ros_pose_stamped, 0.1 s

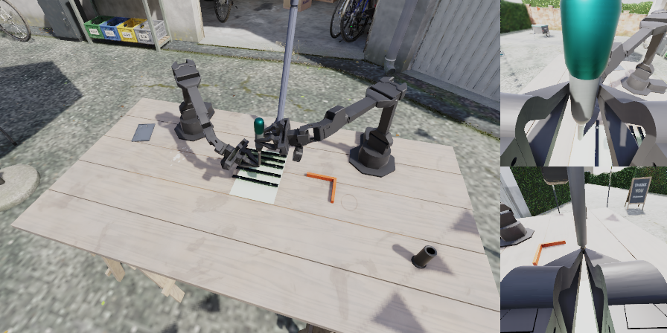R 407 -3 949, 18 94 -28, 98 -19 0, 2. L 409 6 1089, 12 -96 -26, -99 -13 0, 29. Camera 1066 196 1683, -64 -22 -73, -29 96 -3
right_pose: {position: {x: 0.4071, y: -0.0031, z: 0.9489}, orientation: {x: -0.617, y: -0.511, z: -0.460, w: 0.382}}
right_gripper: {position: 0.0017}
left_pose: {position: {x: 0.4087, y: 0.0065, z: 1.0889}, orientation: {x: 0.595, y: -0.525, z: 0.457, w: 0.402}}
left_gripper: {position: 0.0290}

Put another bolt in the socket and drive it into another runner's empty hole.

right_pose: {position: {x: 0.4072, y: -0.0029, z: 0.9521}, orientation: {x: -0.617, y: -0.512, z: -0.460, w: 0.382}}
right_gripper: {position: 0.0000}
left_pose: {position: {x: 0.4087, y: 0.0064, z: 1.0888}, orientation: {x: 0.595, y: -0.525, z: 0.457, w: 0.402}}
left_gripper: {position: 0.0190}
